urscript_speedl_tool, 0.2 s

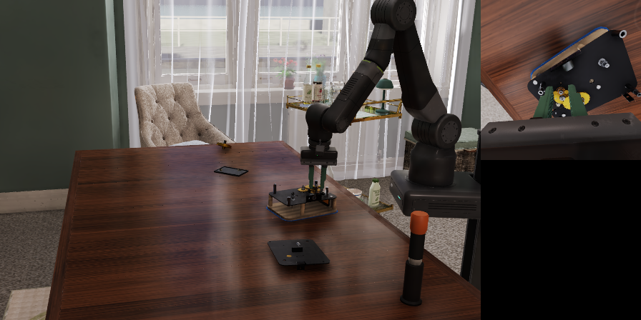R 249 550 1658, 0 100 7, -100 0 3, 24. Base. Camera 1403, 0 27 96, 100 -1 0

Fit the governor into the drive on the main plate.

speedl(in_tool([0.001, -0.003, -0.003, 0.00, 0.02, 0.41]), a=5)
rq_move(222)
set_base([0.000, 0.000, 0.00])
